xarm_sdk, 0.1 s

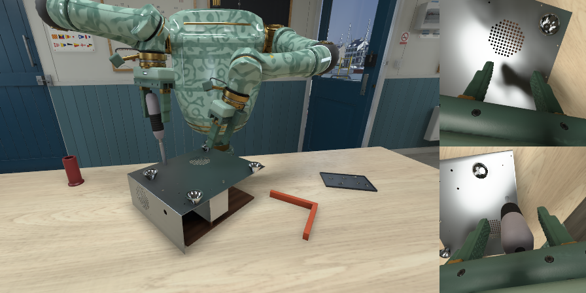R 413 -215 251, 0 -6 -100, -72 -69 4, 70. L 428 -48 170, -19 -30 -93, -67 74 -10, 55. Base. Camera 980 -120 364, -93 13 -35, 14 99 -1
right.set_servo_cartesian([412.9, -214.9, 251.1, 177.7, -2.4, -45.9])
right.set_gripper_position(538)
left.set_servo_cartesian([427.7, -48.1, 170.5, -174.0, -20.1, -139.9])
left.set_gripper_position(421)
base.move(0.0, 0.0, 0.0)

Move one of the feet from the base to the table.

left.set_servo_cartesian([457.2, -11.9, 183.5, -175.4, -12.2, -144.5])
